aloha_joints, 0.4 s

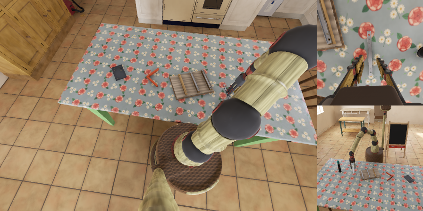R joints 62 18 35 88 0 38 -51, 301 -503 822, 0 -1 -100, -18 -98 1, 44. Torso joints 155. Base. Camera 31 167 1623, 38 -13 -91, -31 -95 0
[1.074, 0.322, 0.607, 1.537, 0.001, 0.671, -0.890, 0.33, 0.155, 0.000, 0.000, 0.000]

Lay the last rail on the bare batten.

[1.066, 0.363, 0.626, 1.520, 0.000, 0.630, -0.882, 0.21, 0.155, 0.000, 0.000, 0.000]
